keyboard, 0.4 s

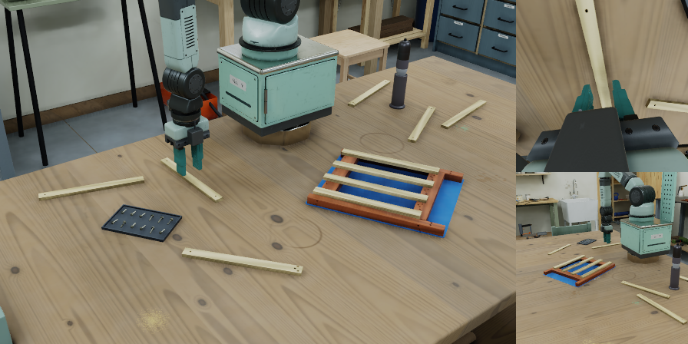R -167 738 1301, 0 100 0, -78 0 -63, 36. Camera 778, 0 50 87, 100 0 0

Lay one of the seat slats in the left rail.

> f18
